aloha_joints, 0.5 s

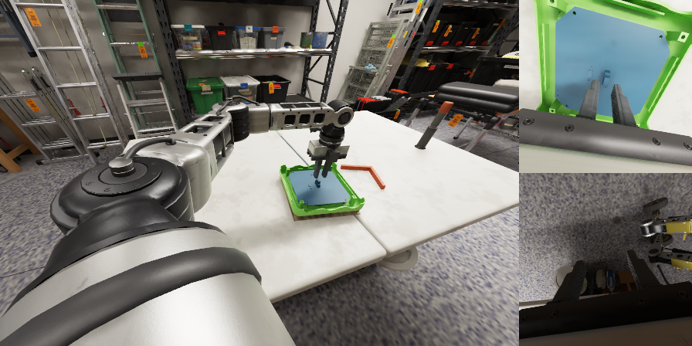R joints 105 62 -76 105 105 -115 147, 391 -299 296, 0 0 -100, -98 17 0, 62. L joints 82 52 -83 75 85 -90 -93, 519 351 97, 0 1 -100, 90 -44 -1, 20. Torso joints 342. Base. Head 57 38. Camera 87 72 467, 43 66 -62, 84 -55 0
[1.438, 0.904, -1.457, 1.315, 1.478, -1.566, -1.623, 0.18, 1.835, 1.082, -1.321, 1.832, 1.831, -2.001, 2.568, 0.56, 0.342, 0.000, 0.000, 0.000, 0.994, 0.663]

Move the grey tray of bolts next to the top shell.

[1.456, 0.906, -1.447, 1.323, 1.485, -1.595, -1.621, 0.18, 1.834, 1.082, -1.321, 1.833, 1.832, -2.001, 2.568, 0.56, 0.342, 0.000, 0.000, 0.000, 0.992, 0.663]
